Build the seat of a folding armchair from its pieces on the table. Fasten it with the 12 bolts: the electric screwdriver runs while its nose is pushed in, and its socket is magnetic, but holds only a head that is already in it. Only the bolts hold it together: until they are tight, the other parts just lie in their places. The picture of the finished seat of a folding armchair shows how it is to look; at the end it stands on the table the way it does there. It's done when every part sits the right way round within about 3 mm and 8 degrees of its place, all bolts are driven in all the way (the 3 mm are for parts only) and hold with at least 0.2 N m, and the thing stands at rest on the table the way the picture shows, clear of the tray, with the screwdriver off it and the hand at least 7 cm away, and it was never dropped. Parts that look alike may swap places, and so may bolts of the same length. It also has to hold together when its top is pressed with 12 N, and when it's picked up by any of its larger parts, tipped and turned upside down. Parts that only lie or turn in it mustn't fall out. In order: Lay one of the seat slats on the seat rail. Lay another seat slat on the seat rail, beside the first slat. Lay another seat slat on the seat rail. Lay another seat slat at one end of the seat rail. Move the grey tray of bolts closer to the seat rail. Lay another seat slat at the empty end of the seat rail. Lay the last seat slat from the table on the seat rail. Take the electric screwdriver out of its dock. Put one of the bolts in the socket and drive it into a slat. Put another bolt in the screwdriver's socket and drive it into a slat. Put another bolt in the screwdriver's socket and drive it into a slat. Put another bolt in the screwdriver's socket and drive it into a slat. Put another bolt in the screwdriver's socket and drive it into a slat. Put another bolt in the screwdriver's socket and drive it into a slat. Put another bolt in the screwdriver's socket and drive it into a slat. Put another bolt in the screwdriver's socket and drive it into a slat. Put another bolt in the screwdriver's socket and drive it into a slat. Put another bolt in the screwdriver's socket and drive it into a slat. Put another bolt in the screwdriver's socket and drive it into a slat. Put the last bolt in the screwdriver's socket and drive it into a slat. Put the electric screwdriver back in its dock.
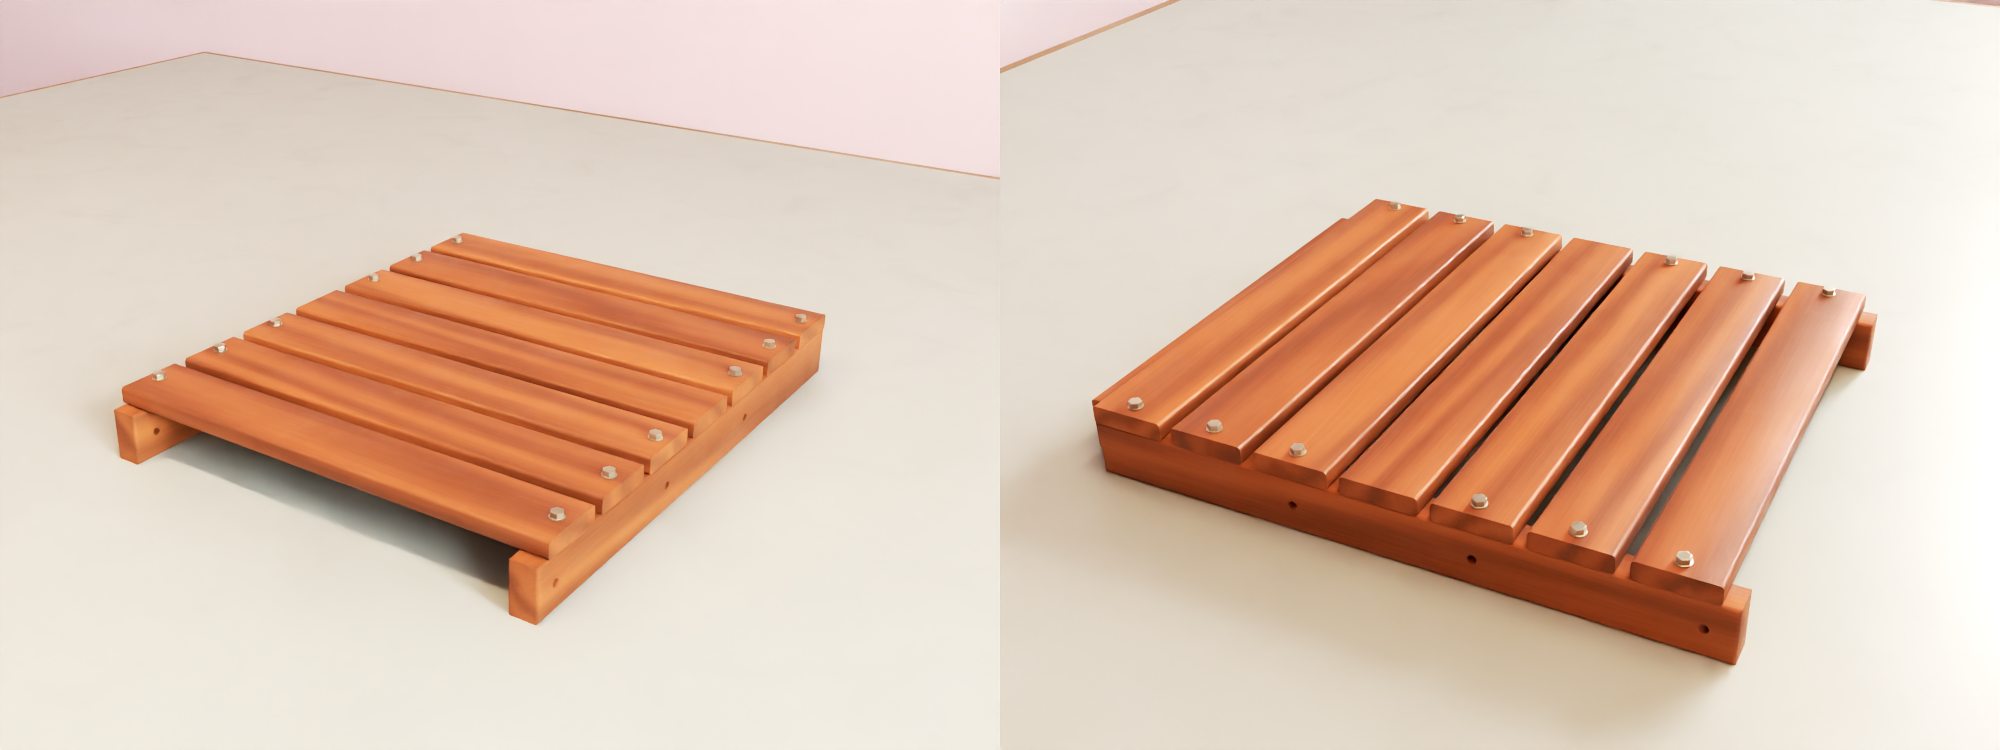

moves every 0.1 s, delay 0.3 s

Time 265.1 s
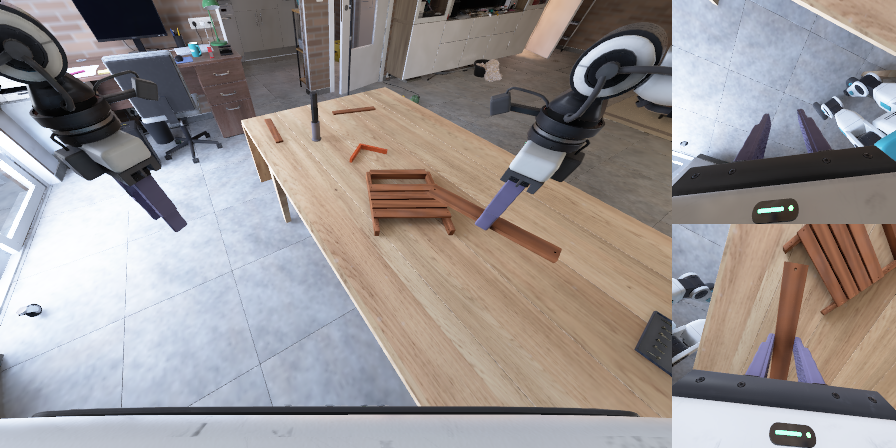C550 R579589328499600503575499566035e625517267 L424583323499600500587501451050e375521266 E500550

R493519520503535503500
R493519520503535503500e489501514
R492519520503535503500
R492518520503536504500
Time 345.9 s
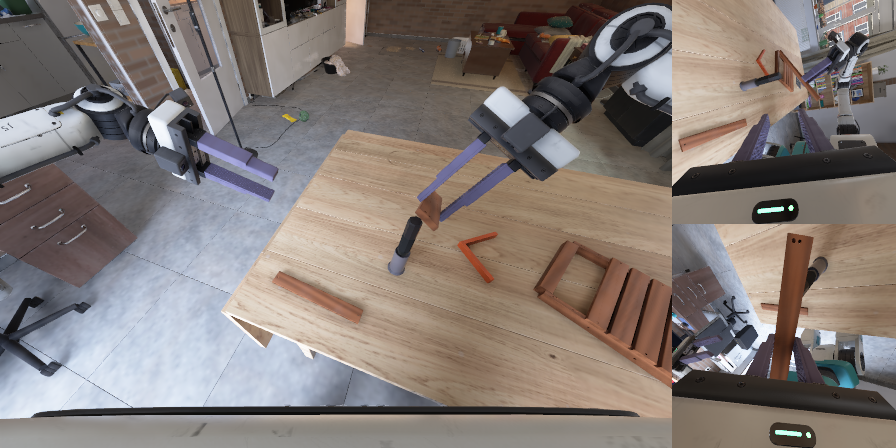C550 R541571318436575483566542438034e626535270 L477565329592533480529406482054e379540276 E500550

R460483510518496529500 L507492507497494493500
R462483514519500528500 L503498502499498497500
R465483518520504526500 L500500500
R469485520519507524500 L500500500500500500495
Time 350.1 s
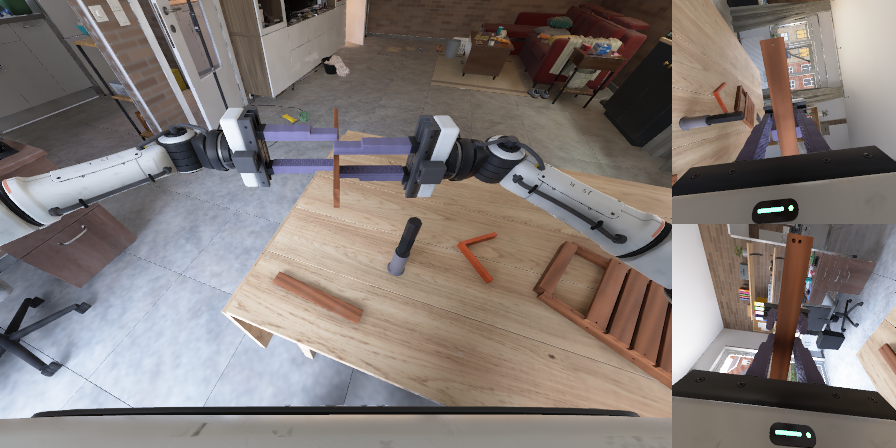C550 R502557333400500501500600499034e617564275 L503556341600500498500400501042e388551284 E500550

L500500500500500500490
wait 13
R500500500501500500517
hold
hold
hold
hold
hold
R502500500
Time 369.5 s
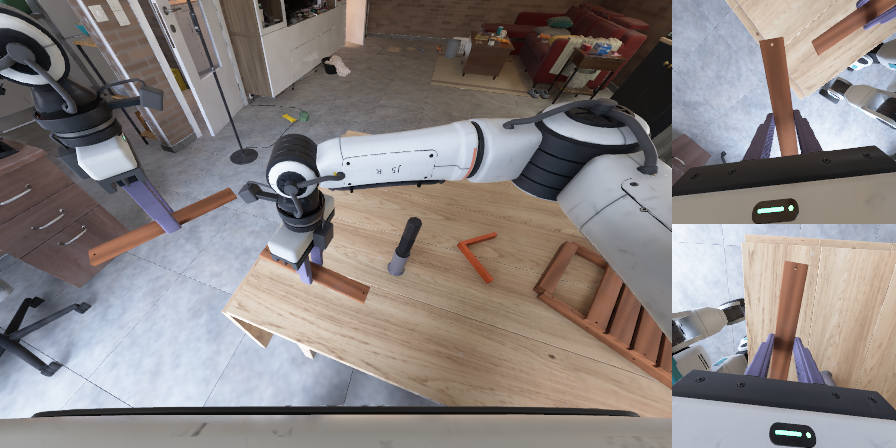C550 R490611311500600500545500590035e564536305 L424583323500600500564500423035e374523266 E500550

R520470492482510504500
R530485489473515506500
R532492490470517509500
R528493493470516512500
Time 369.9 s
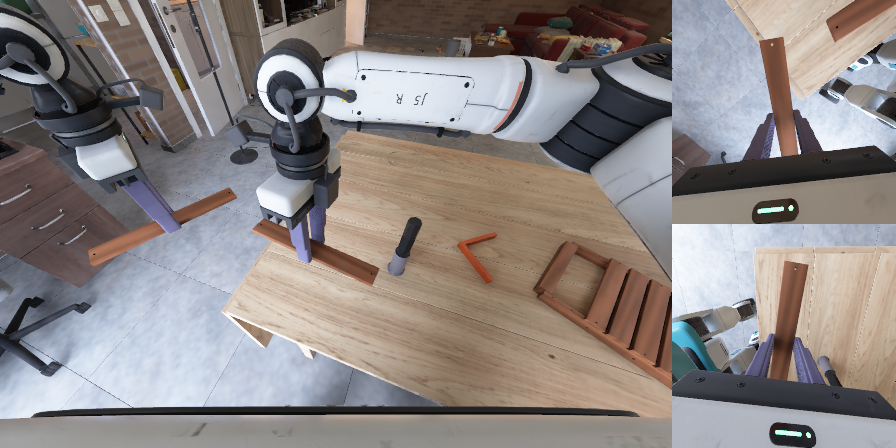C550 R493587310497600491549509586035e567526304 L424583323500600500564500423035e375523267 E500550

R522490499472516515500
R518486505474516518500
R517483511477516521500
R517480516480516524500
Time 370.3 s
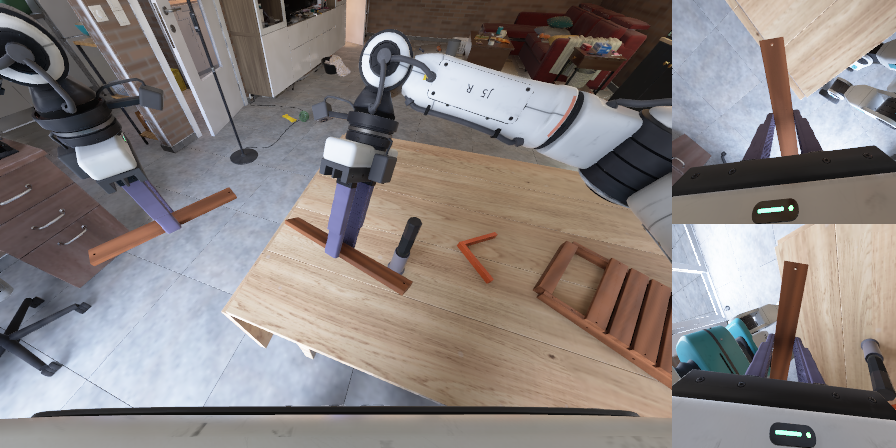C550 R505583306474584452562552558035e585536302 L424583323500600500564500423035e374523266 E500550

R517477522483516527500
R517476527486517528500
R519475532490517529500
R522474536493517529500
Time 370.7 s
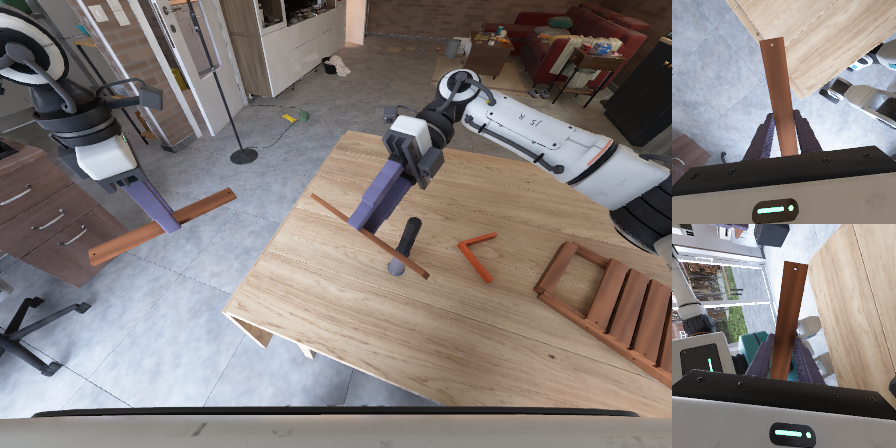C550 R513575312436549441547586521035e600549294 L424583323500600500564500423035e374523266 E500550

R524475536496517528500
R524477534498516526500
R520483527498512519500
R514490519499508513500
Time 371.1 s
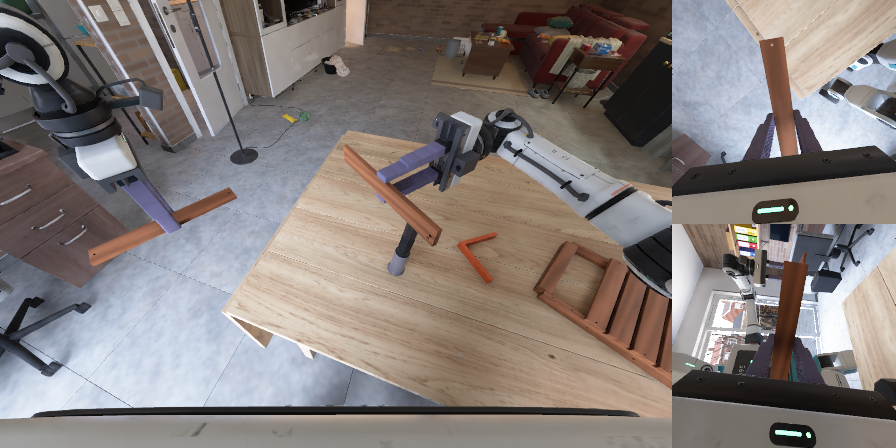C550 R522564326410507457507600501035e608560285 L424583323500600500564500423035e374523266 E500550

R506495509500504507500
R501498502
R500499500
hold
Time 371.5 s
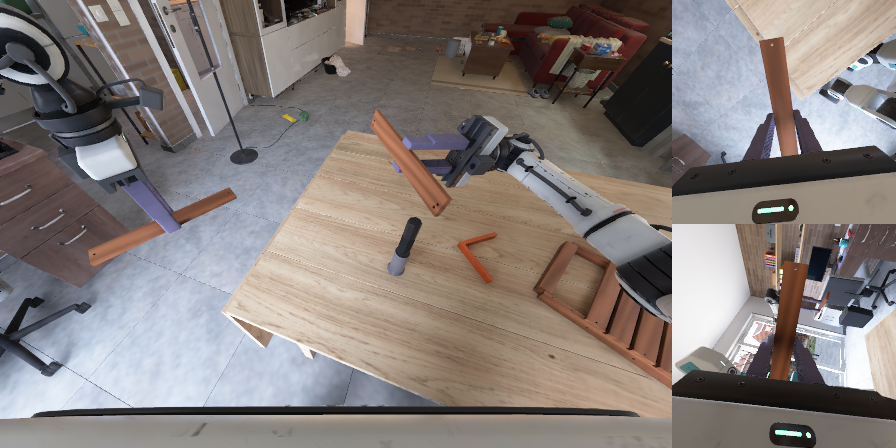C550 R530557337406481473481598500035e609566281 L424583323500600500564500423035e374523266 E500550

hold
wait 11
R505505500499501497500
R512511500498502493500
R522521499498503487500
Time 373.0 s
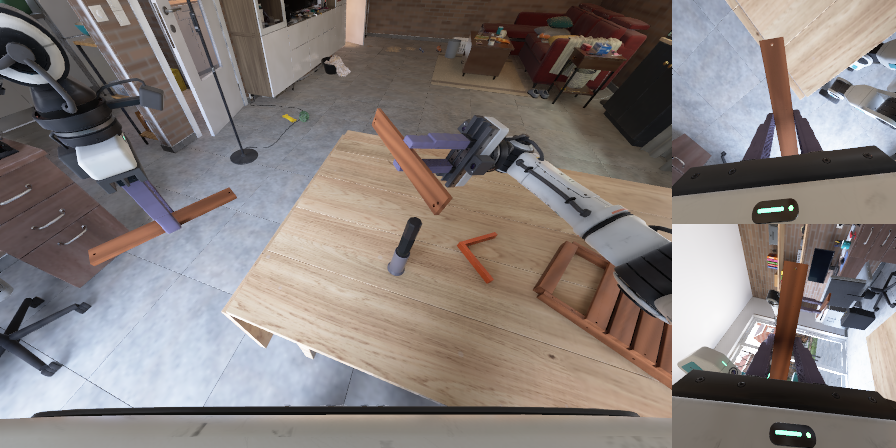C550 R530557337406481473480598500035e609567281 L424583323500600500564500423035e374523266 E500550

R530531498498504481500
R536536497496505478500
R539537497496506477500
R541536496496506477500
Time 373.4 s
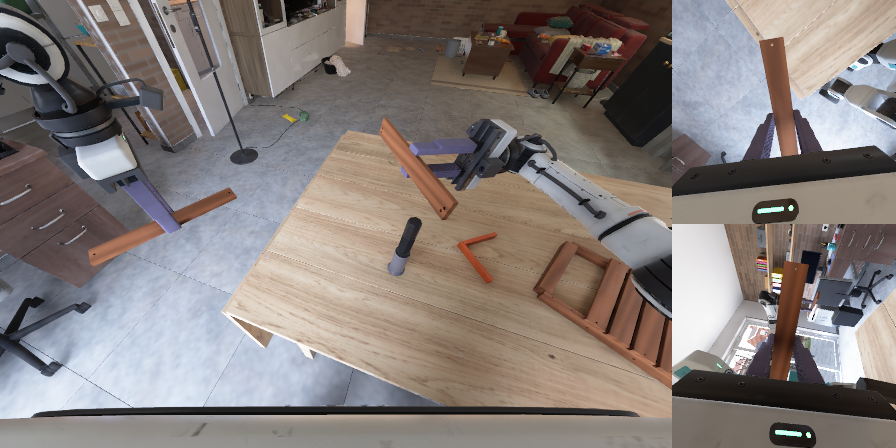C550 R536562337403491476491600498035e613565279 L424583323500600500564500423035e374523266 E500550

R542534495496506478500
R543533496495507478500
R545532498495507478500
R546530498495507479500
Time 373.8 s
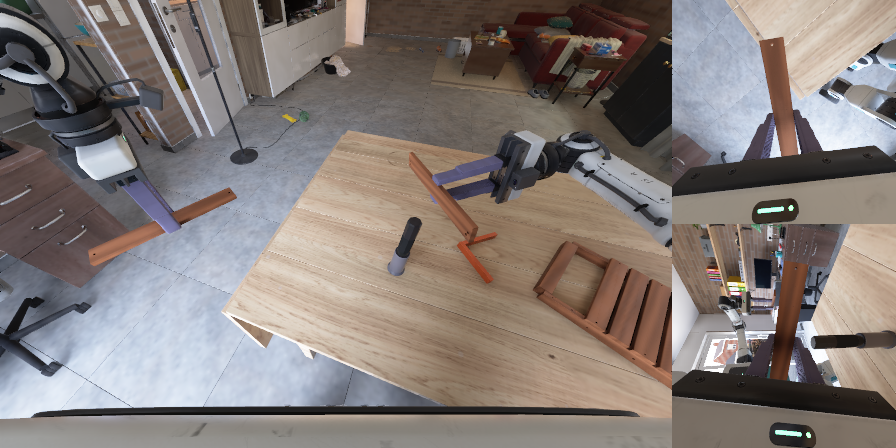C550 R553578335404523485525597491035e622558271 L424583323500600500564500423035e374523266 E500550

R547529496495508480500
R547528495495508480500
R548527495494508480500
R550526495494509480500
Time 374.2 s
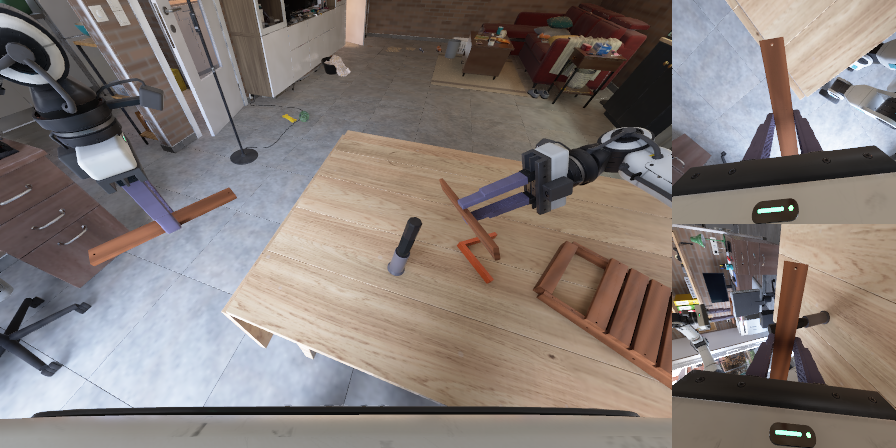C550 R574593333415552492553582479035e628552264 L424583323500600500564500423035e374523266 E500550

R551525494495509480500
R552522493495509481500
R552519493495509481500e504491494
R552517492495509481500
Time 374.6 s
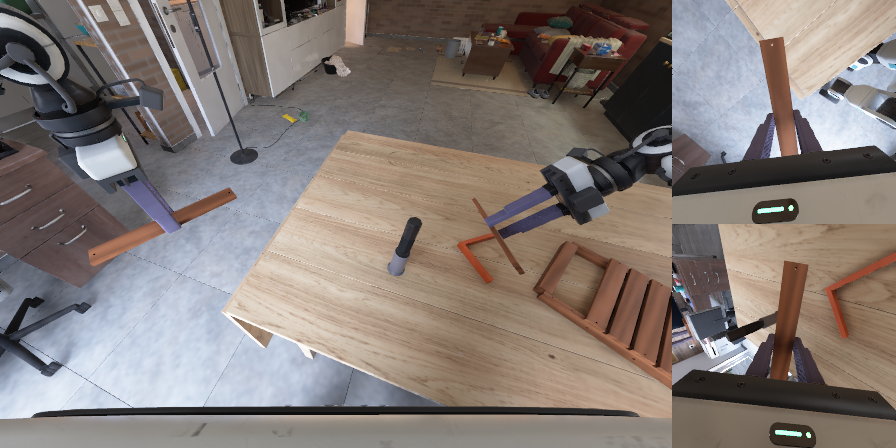C550 R596605331434575496571561464035e631548259 L424583323500600500564500423035e374523266 E500550

R553516491495509481500
R553515491495509481500
R552513492495510481500
R553512490495510481500
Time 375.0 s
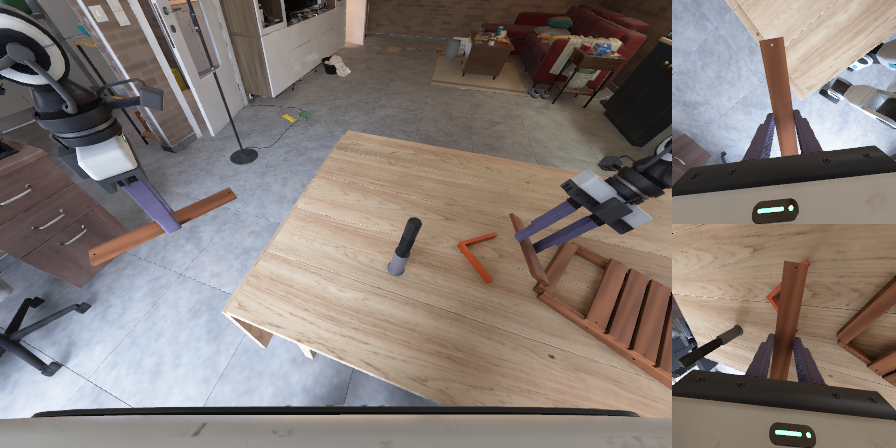C550 R619614327458591497579535450035e633545256 L424583323500600500564500423035e374523266 E500550

R554511489495510481500
R553511489495510481500
R550511489495509482500
R539515491497507485500
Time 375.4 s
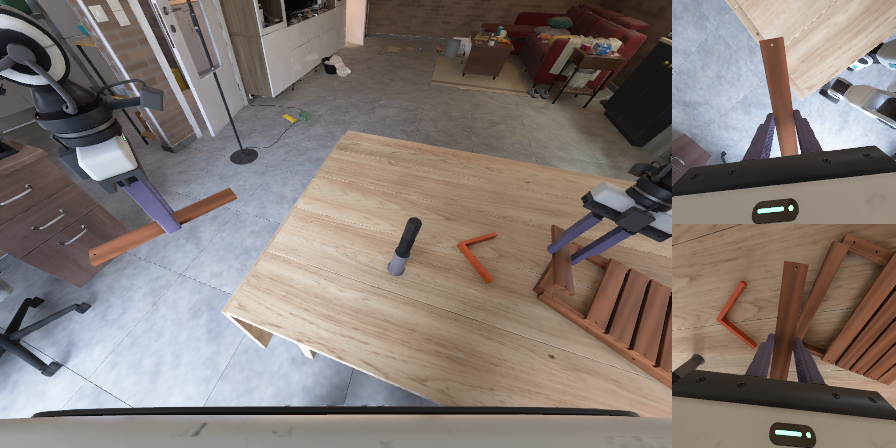C550 R643619322484598493576508436035e633545255 L424584323500600500564500423035e374523266 E500550

R525520493498505490500
R513521497499503495500
R505519500500501498500
R500513501
